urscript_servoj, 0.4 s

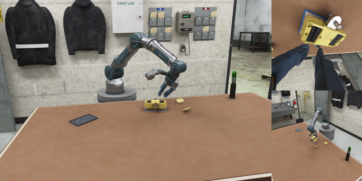R joints -64 44 74 2 97 -141, 256 465 102, -29 -51 -81, 46 -81 36, 22. Torso joints 17. Base. Camera 1646 844 550, -89 -36 -28, -37 93 -2
servoj([-1.1097, 0.7662, 1.2969, 0.0266, 1.6980, -2.4532])
rq_move(192)
set_torso([0.017])
set_base([0.000, 0.000, 0.0000])

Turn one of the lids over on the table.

servoj([-1.1121, 0.7678, 1.2947, 0.0268, 1.6990, -2.4502])
set_base([-0.012, 0.012, 0.0000])
